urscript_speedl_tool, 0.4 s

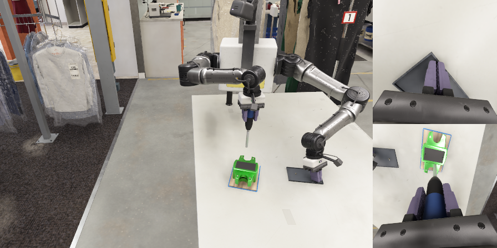R 243 563 1011, 0 100 0, -100 0 -8, 31. L 556 858 963, 16 95 -27, -86 0 -51, 2. Base. Camera 878, -1 50 86, 100 3 0

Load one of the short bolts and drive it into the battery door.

speedl(in_tool([-0.009, -0.016, -0.001, 0.00, 0.00, -0.05]), a=5) # right
rq_move(255) # right
speedl(in_tool([0.002, 0.000, -0.015, 0.00, -0.03, 0.00]), a=5) # left
rq_move(246) # left
set_base([0.000, 0.000, 0.000])
